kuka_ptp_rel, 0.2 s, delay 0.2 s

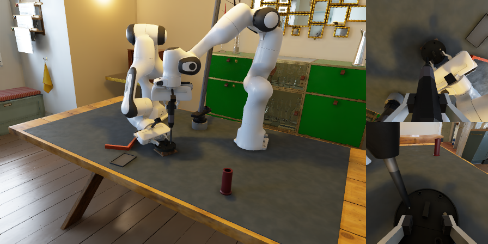R joints 38 29 -5 144 132 67 7, 396 -1 47, 16 93 -34, 99 -17 0, 44. L joints 56 -10 -9 144 -2 45 88, 368 37 241, 0 -1 -100, 64 -77 1, 32. Camera 1394 772 633, -79 -51 -35, -55 83 3

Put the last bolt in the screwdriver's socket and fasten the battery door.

L: GRIP(0.0)
